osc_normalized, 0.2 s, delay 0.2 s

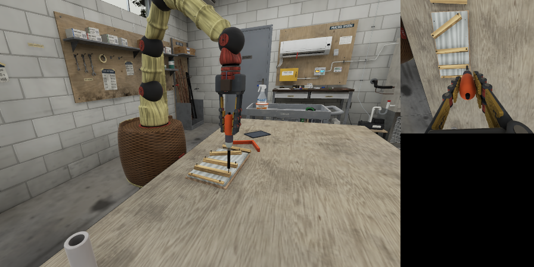R 540 -213 970, 0 -4 -100, 100 -8 0, 33. Base. Camera 712 -817 1141, -41 86 -29, 91 42 -3

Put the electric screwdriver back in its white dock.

[0.000, 0.000, 0.000, 0.000, 0.000, 0.000, 1.00, 0.000, 0.000, 0.000]
